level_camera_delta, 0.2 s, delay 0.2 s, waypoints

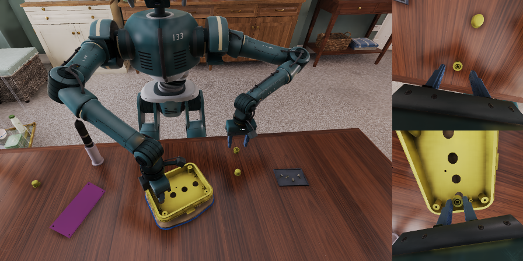R -126 629 365, 0 100 0, 55 0 -83, 25. L 174 647 609, 0 100 0, -100 0 -8, 58. Base. Camera 1462, 0 68 73, 100 0 0

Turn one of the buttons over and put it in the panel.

R500505499500500500494 L500500500 B499500500
